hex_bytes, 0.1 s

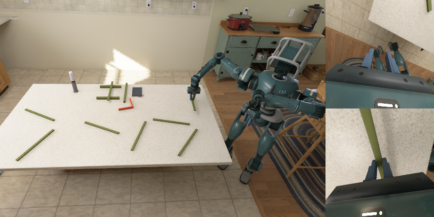R 326 1088 1465, -1 100 0, 100 1 4, 17. L 592 867 942, 0 100 0, -27 0 96, 34. Base. Camera 1150, 3 64 77, 100 -5 0

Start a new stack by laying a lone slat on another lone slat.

7387AC7DA7EA7EB6B0FFF800800800800800800B06800800800
